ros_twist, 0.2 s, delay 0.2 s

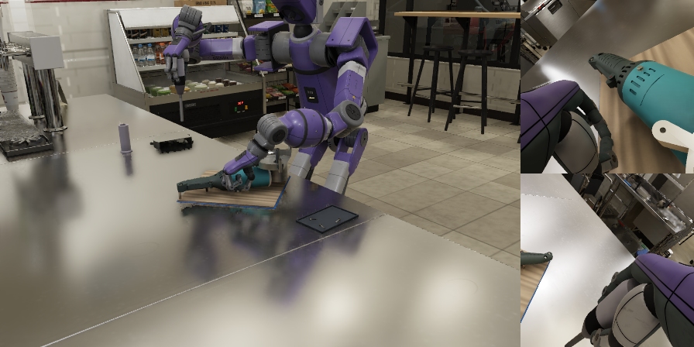R 510 -231 319, 1 0 -100, 98 18 1, 29, tips 15 23 124, 24 66 125, 6 67 125, -10 43 55. L 647 142 28, 0 -1 -100, -69 72 0, 0, tips 18 -40 106, 19 -52 108, 7 -45 63, -10 -43 56. Base. Camera 1621 1036 572, -72 -60 -34, -63 78 -2

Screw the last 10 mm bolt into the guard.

right_twist: {linear: {x: 0.000, y: 0.000, z: 0.000}, angular: {x: 0.00, y: 0.00, z: 0.00}}
right_gripper: {position: 0.014}
right_thumb: {thumb_x: 0.000, thumb_y: 0.000, thumb_z: 0.000}
right_index: {index_x: 0.000, index_y: 0.000, index_z: 0.000}
right_middle: {middle_x: 0.000, middle_y: 0.000, middle_z: 0.000}
right_ring: {ring_x: 0.000, ring_y: 0.000, ring_z: 0.000}
left_twist: {linear: {x: 0.000, y: 0.001, z: 0.015}, angular: {x: 0.00, y: 0.00, z: 0.00}}
left_gripper: {position: 0.000}
left_thumb: {thumb_x: 0.000, thumb_y: 0.000, thumb_z: 0.000}
left_index: {index_x: 0.000, index_y: 0.000, index_z: 0.000}
left_middle: {middle_x: 0.000, middle_y: 0.000, middle_z: 0.000}
left_ring: {ring_x: 0.000, ring_y: 0.000, ring_z: 0.000}
cmd_vel: {linear: {x: 0.000, y: 0.000}, angular: {z: 0.00}}
